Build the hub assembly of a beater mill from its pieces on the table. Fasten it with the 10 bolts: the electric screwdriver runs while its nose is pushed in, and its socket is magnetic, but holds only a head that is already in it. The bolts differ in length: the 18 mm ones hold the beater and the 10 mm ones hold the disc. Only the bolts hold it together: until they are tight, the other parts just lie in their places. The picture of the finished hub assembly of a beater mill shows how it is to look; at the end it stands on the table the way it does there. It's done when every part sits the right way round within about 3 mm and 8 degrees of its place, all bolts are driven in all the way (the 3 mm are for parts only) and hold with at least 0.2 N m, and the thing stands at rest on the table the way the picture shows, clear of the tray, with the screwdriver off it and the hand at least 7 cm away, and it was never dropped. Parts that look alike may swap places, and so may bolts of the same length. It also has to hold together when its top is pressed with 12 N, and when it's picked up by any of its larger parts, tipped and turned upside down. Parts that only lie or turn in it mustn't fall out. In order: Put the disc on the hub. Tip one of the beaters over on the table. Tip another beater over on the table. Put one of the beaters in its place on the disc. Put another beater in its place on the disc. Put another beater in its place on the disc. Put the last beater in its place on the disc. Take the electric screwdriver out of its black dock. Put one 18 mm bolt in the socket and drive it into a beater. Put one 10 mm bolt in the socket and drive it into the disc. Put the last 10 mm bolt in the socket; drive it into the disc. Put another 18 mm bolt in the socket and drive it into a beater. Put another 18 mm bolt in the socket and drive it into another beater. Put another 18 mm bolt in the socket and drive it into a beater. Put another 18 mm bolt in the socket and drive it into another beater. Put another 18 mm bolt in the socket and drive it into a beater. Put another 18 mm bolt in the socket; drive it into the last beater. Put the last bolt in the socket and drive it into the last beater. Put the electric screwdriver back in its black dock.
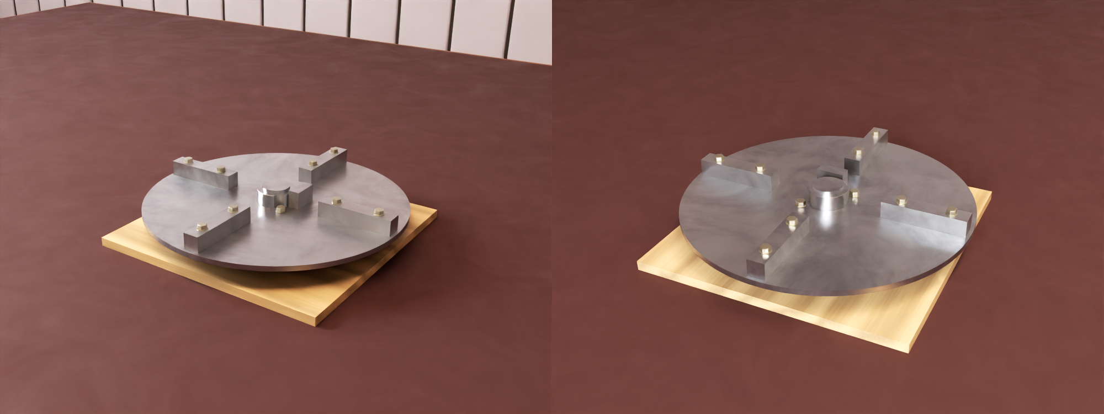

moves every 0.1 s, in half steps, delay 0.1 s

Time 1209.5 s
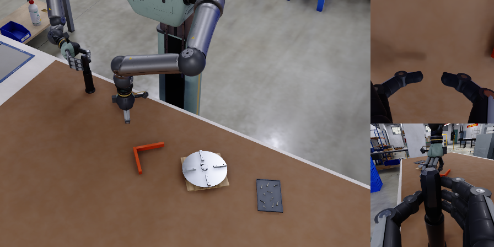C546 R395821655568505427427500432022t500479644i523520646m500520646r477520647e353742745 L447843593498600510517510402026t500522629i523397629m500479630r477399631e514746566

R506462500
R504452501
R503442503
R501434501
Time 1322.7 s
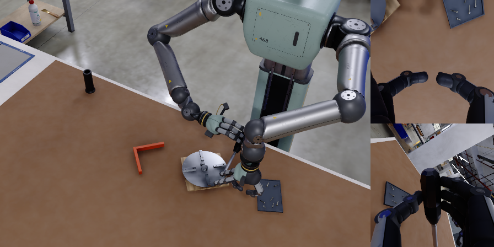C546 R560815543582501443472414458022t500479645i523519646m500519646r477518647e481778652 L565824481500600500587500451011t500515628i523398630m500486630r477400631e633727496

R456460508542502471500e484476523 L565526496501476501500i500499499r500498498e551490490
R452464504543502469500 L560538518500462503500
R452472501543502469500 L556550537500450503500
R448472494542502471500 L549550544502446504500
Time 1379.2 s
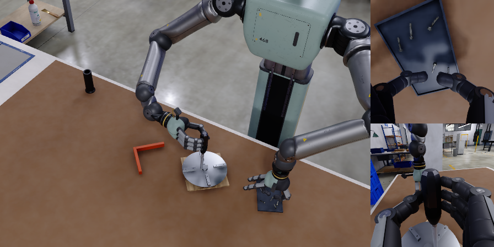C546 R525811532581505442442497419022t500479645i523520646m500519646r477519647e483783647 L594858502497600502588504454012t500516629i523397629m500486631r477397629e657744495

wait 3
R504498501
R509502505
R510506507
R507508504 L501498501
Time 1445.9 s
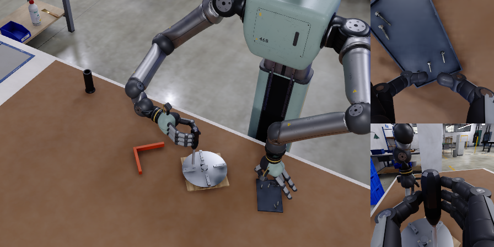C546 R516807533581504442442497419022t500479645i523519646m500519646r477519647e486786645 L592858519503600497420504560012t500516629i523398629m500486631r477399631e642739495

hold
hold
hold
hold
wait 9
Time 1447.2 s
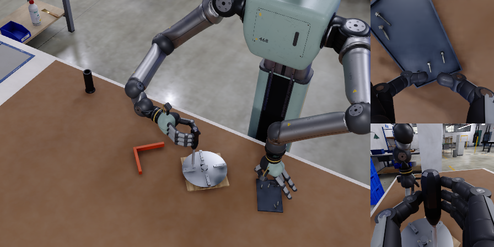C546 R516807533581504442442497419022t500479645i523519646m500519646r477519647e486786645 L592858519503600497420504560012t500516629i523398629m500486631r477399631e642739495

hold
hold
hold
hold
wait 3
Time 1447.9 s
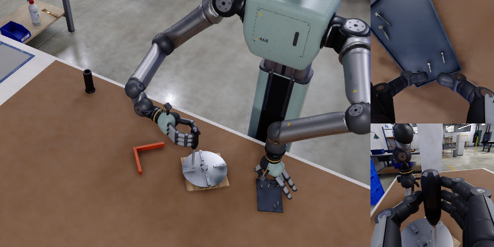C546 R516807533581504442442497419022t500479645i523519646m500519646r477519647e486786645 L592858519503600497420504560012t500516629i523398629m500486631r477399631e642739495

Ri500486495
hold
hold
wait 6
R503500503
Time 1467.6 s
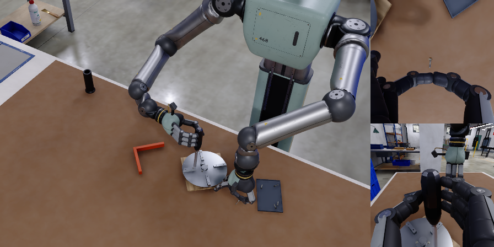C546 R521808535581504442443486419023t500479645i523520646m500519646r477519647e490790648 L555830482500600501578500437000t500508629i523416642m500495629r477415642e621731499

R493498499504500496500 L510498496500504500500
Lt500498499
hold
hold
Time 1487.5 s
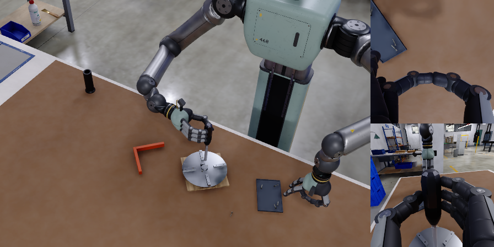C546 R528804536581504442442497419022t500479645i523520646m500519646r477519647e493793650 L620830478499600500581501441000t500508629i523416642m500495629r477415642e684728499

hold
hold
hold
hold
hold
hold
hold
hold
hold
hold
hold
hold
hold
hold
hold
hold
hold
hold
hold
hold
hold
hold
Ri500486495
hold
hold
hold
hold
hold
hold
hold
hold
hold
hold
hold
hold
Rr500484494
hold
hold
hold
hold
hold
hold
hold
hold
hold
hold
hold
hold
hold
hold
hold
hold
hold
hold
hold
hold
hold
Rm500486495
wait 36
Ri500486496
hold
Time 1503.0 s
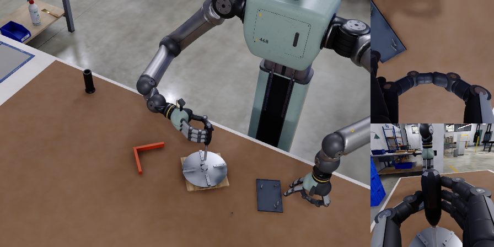C546 R528804536581504442442497418023t500479645i523520646m500519646r477519647e493793650 L620830478500600500581500441000t500508629i523416642m500495629r477415642e684728499

hold
hold
hold
hold
hold
hold
hold
Rr500485495
hold
hold
hold
hold
hold
hold
hold
hold
hold
hold
hold
hold
hold
hold
hold
hold
hold
hold
hold
hold
hold
Ri500484494
hold
hold
hold
hold
hold
hold
hold
hold
hold
hold
hold
hold
hold
hold
hold
hold
hold
hold
hold
hold
hold
hold
hold
hold
hold
hold
hold
hold
hold
hold
hold
hold
hold
hold
hold
hold
hold
hold
hold
hold
hold
hold
hold
hold
hold
hold
Rm500486495
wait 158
Rr500486495
hold
hold
hold
hold
hold
hold
hold
hold
hold
hold
hold
hold
hold
hold
hold
hold
hold
hold
hold
hold
hold
L500500503m500502499
L492502503t500501499i500494497m500499500r500495497
L479504505500498500500t500505500i500487491m500494501r500487491
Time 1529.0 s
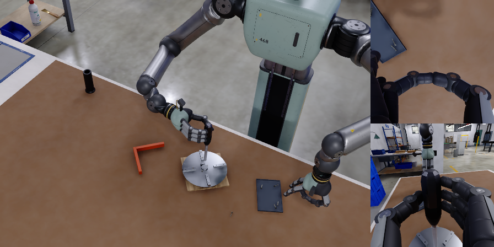C546 R528804536581504442442497418022t500479645i523520646m500519646r477519647e493793650 L620830478500600500581500441000t500508629i523415641m500495629r477415642e683728499

L456506508500496500500t500508501i500484489m500491502r500485490
L439506511499494501500t500507501i500487490r500487491e443502484
Re498496496 L422508512500492503500m500495501r500492493
L415508510501492501500t500502500e419508483
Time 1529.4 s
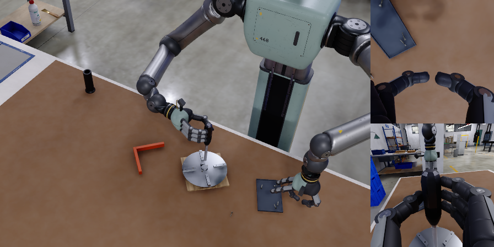C546 R528803536581504442442497418022t500479645i523520646m500519646r477519647e493792650 L607832479499600500583501444010t500515629i523399630m500487631r477399631e672729496

Re500508497 L417512515500492500500r500498498
R501494501500500500500 L413506510499492501500r500498498e418510493
L415510510500492503500
R503500503 L417514512501492501500
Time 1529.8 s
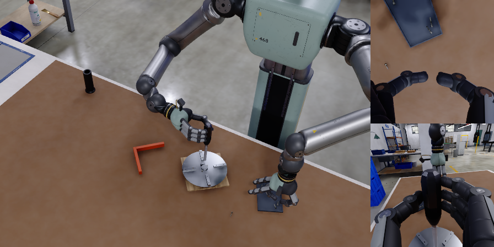C546 R528804536581504442442497418022t500479645i523520646m500519646r477519647e493793650 L588835481498600501586502450012t500515629i523398629m500486631r477401633e655732493

R501496501 L414510512500492503500
L413512513500492503500r500497498
L417512515500492500500
L417514517499492501500r500496496
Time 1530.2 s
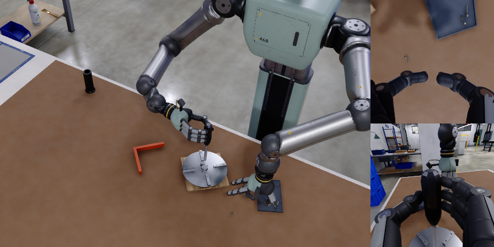C546 R528804536581504442442497418022t500479645i523520646m500519646r477519647e493793650 L571837483498600501589503454012t500515629i523398629m500486631r477401632e642735494

L427518516500494503500e424514522
L439524511500496503500
L458530507499496501500
L476540505
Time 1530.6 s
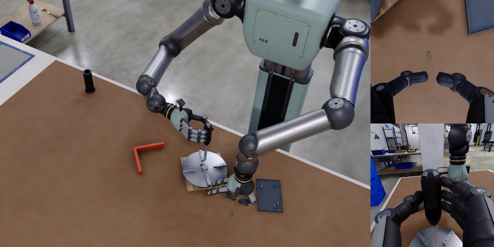C546 R528804536581504442442498418022t500479645i523520646m500519646r477519647e493793650 L555843486497600501591503459012t500516629i523398629m500486631r477398629e622740500

L493546502
L501548501
L501546501
L500538500
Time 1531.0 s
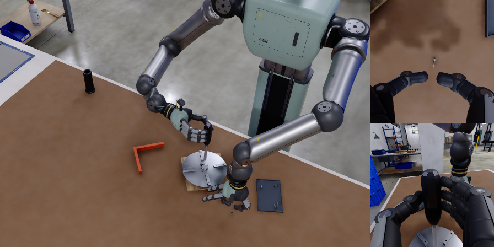C546 R528804536581504442442497418022t500479645i523520646m500519646r477519647e493793650 L553853486497600501591503459012t500516629i523398629m500486631r477398629e618747503

L501528501
L501514501
L501506501
hold
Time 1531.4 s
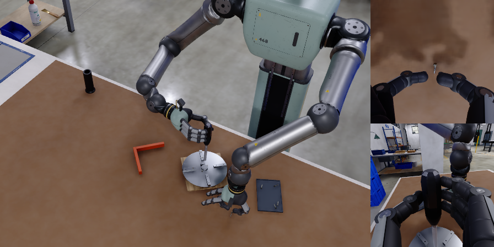C546 R528804536581504442442497418022t500479645i523520646m500519646r477519647e493793650 L553858486497600501591503459012t500516629i523398629m500486631r477398629e617749504

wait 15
Lt500498500m500502500
L504502501t500499499m500502499r500500501
L506508500t500497499i500504503m500505498r500503503
L507514498i500506505r500506505
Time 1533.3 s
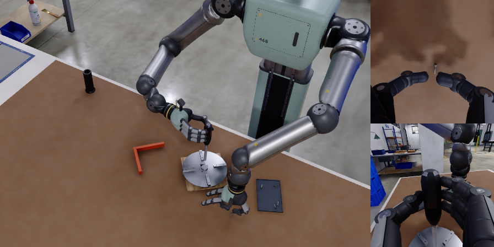C546 R528804536581504442442497418022t500479645i523520646m500519646r477519647e493793650 L553859486497600501591503459009t500515629i523398629m500488630r477397629e617750504

L506516497i500506505m500504498r500506505
L504516498t500498499i500506505r500506505
L504514501t500498499i500506505m500502499r500506505
L504510501t500498499i500507505r500507505
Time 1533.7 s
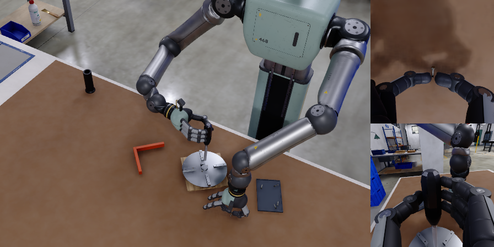C546 R528804536581504442442497418022t500479645i523520646m500519646r477519647e493793650 L554862485497600501591503459003t500512628i523405635m500492628r477404634e616752505

Lt500500501i500492493m500498502r500493494
Li500491492r500491492
L504502501500500500500m500497502r500490491
Li500495496r500495496
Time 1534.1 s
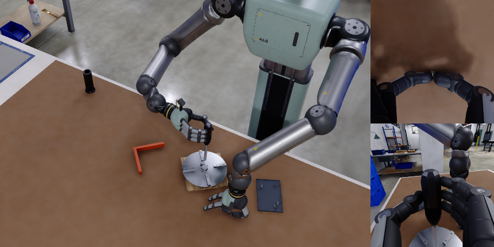C546 R528804536581504442442497418022t500479645i523520646m500519646r477519647e493793650 L554863485496600501591504459003t500512628i523402632m500491630r477401633e616753505

Li500498499r500499499
Le500522508
Lt500500501i500501501
hold
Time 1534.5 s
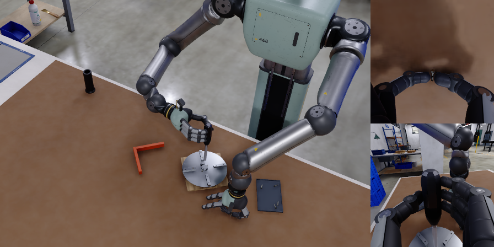C546 R528804536581504442442497419022t500479645i523520646m500519646r477519647e493793650 L554864485496600501591504459005t500512628i523396628m500490630r477398629e617755506

Lm500501501
Lt500496500m500504500
L503500500m500505500
Lt500496500m500505500
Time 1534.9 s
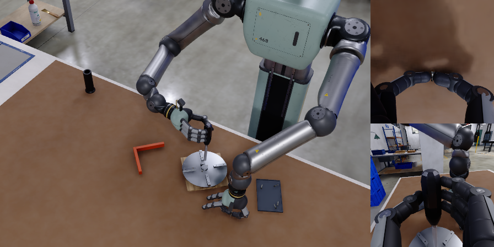C546 R528804536581504442442497418022t500479645i523520646m500519646r477519647e493793650 L554864485497600501591504459000t500510628i523398629m500492631r477398629e617755506

Lt500496500m500504500
Lt500500499i500501501m500502499r500501501
L503500503t500499499i500506505m500504497r500504503
Lr500506505
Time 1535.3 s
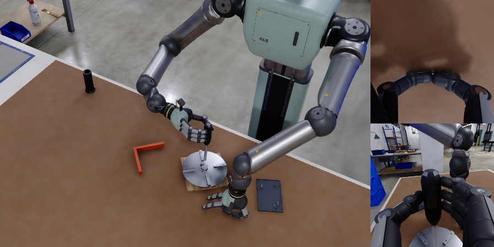C546 R528804536581504442442497418022t500479645i523520646m500519646r477519647e493793650 L554863485496600501591504459000t500508629i523398630m500494631r477398629e617755506

Lt500497499i500506505m500505498r500506505
L503498503i500506505r500506504
Li500506505r500506505
Li500506505r500506504
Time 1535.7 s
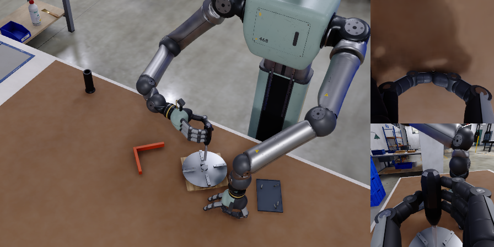C546 R528804536581504442442497418022t500479645i523520646m500519646r477519647e493793650 L554863485496600501591504459000t500509629i523404635m500494631r477405635e617755506

Li500503502r500505504
Lr500507504e503528508
Lr500507504
Li500503502r500507504
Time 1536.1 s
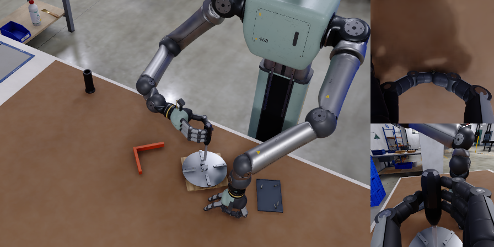C546 R528804536581504442442497419022t500479645i523520646m500519646r477519647e493793650 L553863485496600502591505459000t500508629i523406637m500495631r477408637e618757506

L507500498i500504503r500505503
L507498498i500505503
L507492498i500504503
L506486500i500503502
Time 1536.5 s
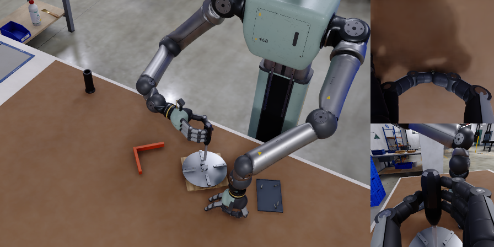C546 R528804536581504442442497418022t500479645i523520646m500519646r477519647e493793650 L554863485496600501591504459000t500508629i523409638m500495631r477410638e619758506

L504482501i500503502r500504503
L500480503i500501500r500503502
L501484501r500503502
L501488501i500501500
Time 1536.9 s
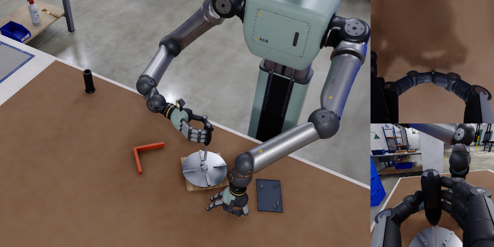C546 R528804536581504442442497418022t500479645i523520646m500519646r477519647e493793650 L554859485496600501591504459000t500508629i523412640m500495631r477415641e620757505

Li500503502
L503496500i500504502
hold
hold
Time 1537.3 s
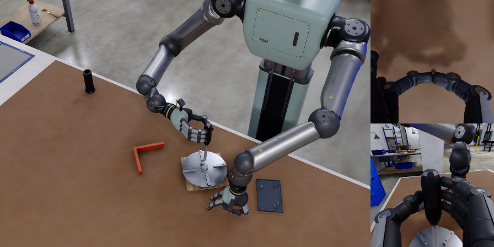C546 R528804536581504442442497418022t500479645i523520646m500519646r477519647e493793650 L554859485497600501591504459000t500508629i523416642m500494631r477416642e620756505

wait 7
Lm500504498
hold
hold
hold
hold
hold
R509496503497500503500 L503494503
R516496507492500506500 L503488503
R527496509483500512500 L503476500
R540494513475498518500 L503468497t500497498
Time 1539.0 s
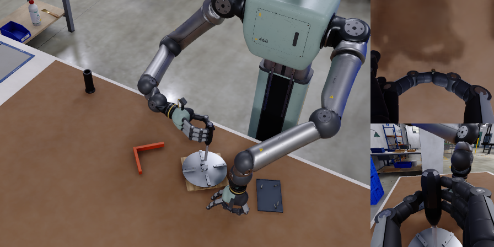C546 R531803537581504442442490419022t500479645i523520646m500519646r477519647e494793652 L554856485496600501591504459000t500508629i523416642m500494631r477416642e621755504

R553496517465498522500 L503458500
R561500520458498526500 L503450503
R565504518458498529500 L500442503500502500500
R564510514458498529500 L497440503500504497500e493462493
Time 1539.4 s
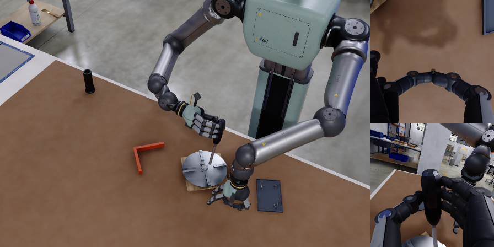C546 R543804541582503442449457426022t500479645i523520646m500519646r477519647e498795657 L554846485496600501591504458000t500508629i523416642m500494631r477416642e623750502

R558518511455498529500 L487440505500508497500e479448496
R555524509455498529500 L479440508498512496500e468440502
R552528506457498528500e511504497 L476448513497512497500e463442506
R551534502455498529500 L478460523500510497500e468452511
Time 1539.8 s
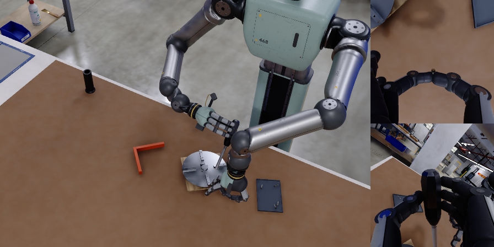C546 R555809542582501443462426444022t500479645i523520646m500519646r477519647e501797660 L550834486499600500588501452000t500508629i523416642m500494631r477416642e618738501

R549540495457498531500e511506483 L484474529500506497500
R548546490458498529500 L492488528
R545548488457498531500i500483494r500486496 L496494521e490488504
R541550486457498531500 L502500516
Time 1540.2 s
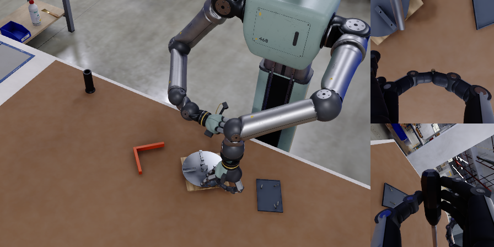C546 R565819541583500444481406472022t500479645i523520646m500519646r477519647e504800656 L547831492500600500586500450000t500508629i523416642m500494631r477416642e614733503

R532544484460498528500 L500496508
R525538482465498525500
R518532484474498519500
R508520488483500512500
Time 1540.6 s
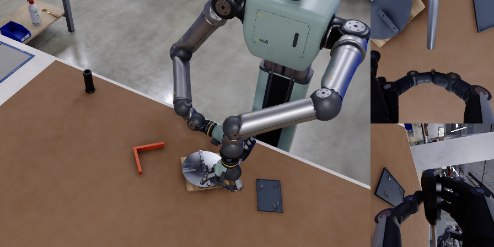C546 R570828537584500445498400498022t500479645i523520646m500519646r477519647e505802649 L546831493500600500586500450000t500508629i523416642m500494631r477416642e614733503

R504508496490500507500
R503502500 L503498503
Lm500503498
hold
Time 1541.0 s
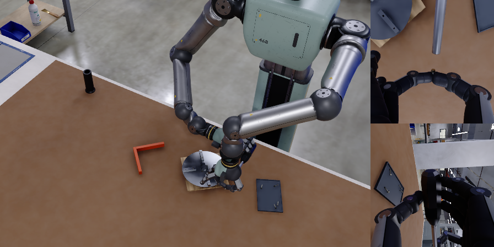C546 R570830536584500446501400502022t500479645i523520646m500519646r477519647e505803648 L546831493500600500586500449000t500508629i523416642m500494631r477416642e614733503

hold
Rr500486495
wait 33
Lt500497497
hold
hold
Rm500487496 L504498504t500498499m500504498
L507498507
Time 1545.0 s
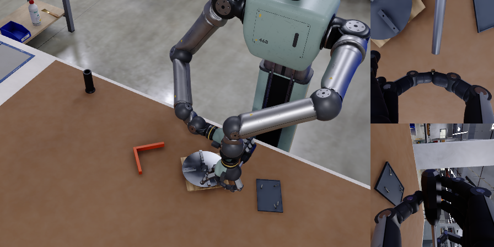C546 R570829536584500446501400502022t500479645i523520646m500519646r477519647e505803648 L546831493500600500586500449000t500508628i523416642m500494630r477416642e614733502

L510498512
L513496518
L515496519m500504497
L515496517
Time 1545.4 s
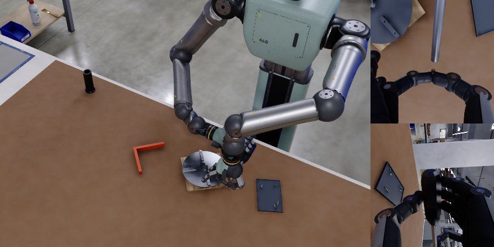C546 R570829536584500446501400502022t500479645i523520646m500519646r477519647e505803648 L548830496500600500586500450000t500508629i523416642m500494631r477416642e617733501

L510498512
L507498510
L507498510
L507498510
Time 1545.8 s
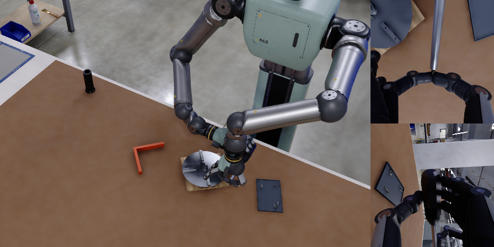C546 R570830536584500446501400502022t500479645i523520646m500519646r477519647e505803648 L550830498500600500586500449000t500508629i523416642m500494631r477416642e618733501

L507498510
L509498511
L509498511
L509500511
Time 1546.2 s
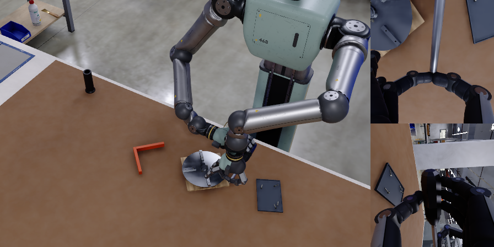C546 R571830537584500446501400502022t500479645i523519646m500519646r477519647e505803648 L551830499500600500586500450000t500508629i523416642m500494631r477416642e619733500

L506500511
hold
hold
Rt500526488
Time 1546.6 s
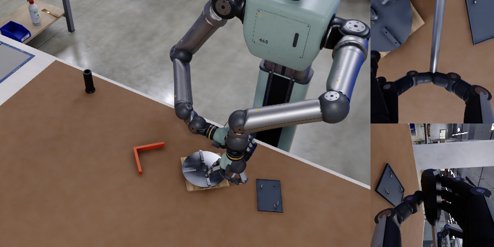C546 R571830537584500446501400502022t500479645i523519646m500519646r477519647e505803648 L551830500500600500586500450000t500508629i523416642m500494631r477416642e620733500

hold
hold
hold
L504500504
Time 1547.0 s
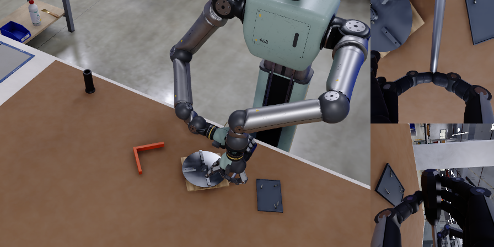C546 R571830537584500446501400502022t500479645i523519646m500519646r477519647e505803648 L551830500500600500586500450000t500508629i523416642m500494631r477416642e620733500

L503500503
hold
L503498503
hold
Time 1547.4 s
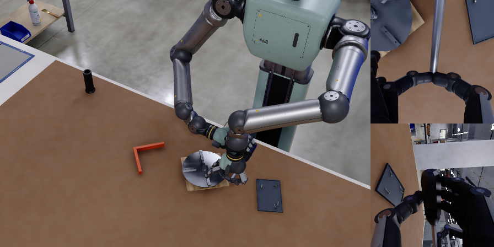C546 R571830537584500446501400502022t500479645i523519646m500519646r477519647e505803648 L551830500500600500586500450000t500508629i523416642m500494631r477416642e619733500

hold
Rr500485494
hold
Le513578504
hold
Ri500484494
